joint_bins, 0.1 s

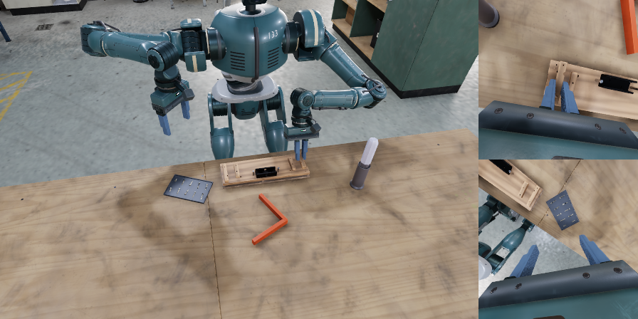R joints 132 63 -115 113 -68 95 -3, 391 -291 261, 0 0 -100, 76 -65 0, 80. L joints 56 37 -70 125 -132 99 76, 401 113 61, 31 0 -95, -1 -100 0, 12. Torso joints 323. Base. Camera 1138 -212 819, -70 10 -70, 16 99 -2

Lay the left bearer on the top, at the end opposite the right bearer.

128 128 128 128 128 128 128 185 127 130 128 128 127 126 127 0 128 128 128 128
